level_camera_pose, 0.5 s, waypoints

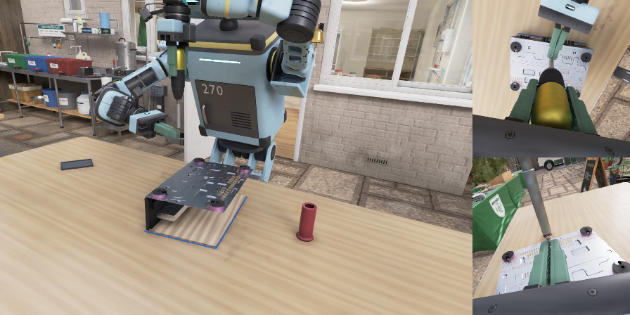R -164 243 830, 87 19 -45, -45 0 -89, 2. L -151 69 824, 0 100 -1, 37 1 93, 36. Base. Camera 480, 2 35 94, 100 -5 0
R459561457587519455455500411002 L462517456500600499537501593036 B500500500

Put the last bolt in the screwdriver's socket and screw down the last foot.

R459561457587519455455500411000 L462519456500600499535501594000
